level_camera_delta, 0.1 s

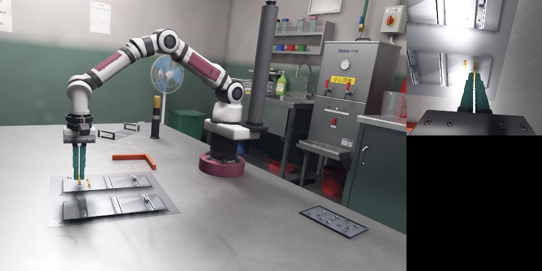R -320 338 837, 0 100 1, -91 0 -40, 3. Camera 376, 2 22 98, 100 -10 0

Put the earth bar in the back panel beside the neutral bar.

R500501500500500500501
